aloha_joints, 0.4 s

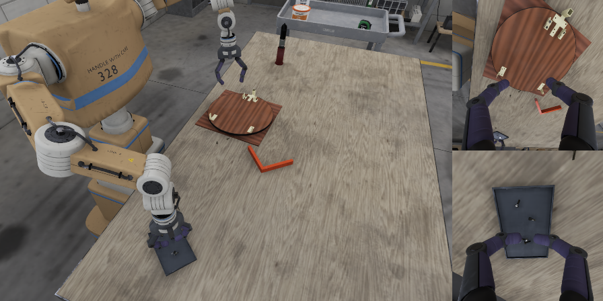R joints 87 36 -105 59 -73 5 68, 470 -382 25, 0 0 -100, 68 74 0, 18, tips 0 -17 130, 0 17 130. L joints 117 47 -113 114 -70 8 3, 402 287 171, 15 -10 -98, 89 44 9, 64, tips 0 40 146, 0 -40 146. Torso joints 465. Base. Camera 759 -700 824, -25 65 -71, 93 37 1
[2.047, 0.816, -1.980, 1.997, -1.222, 0.144, 0.055, 0.50, 0.000, 0.040, 0.146, 0.000, -0.040, 0.146, 1.512, 0.622, -1.825, 1.035, -1.268, 0.091, 1.183, 0.14, 0.000, -0.017, 0.130, 0.000, 0.017, 0.130, 0.465, 0.000, 0.000, 0.000]

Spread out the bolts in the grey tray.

[2.047, 0.816, -1.980, 1.998, -1.223, 0.144, 0.056, 0.51, 0.000, 0.041, 0.146, 0.000, -0.040, 0.146, 1.517, 0.588, -1.870, 0.910, -1.252, 0.148, 1.047, 0.15, 0.000, -0.018, 0.131, 0.000, 0.017, 0.130, 0.465, 0.000, 0.000, 0.000]
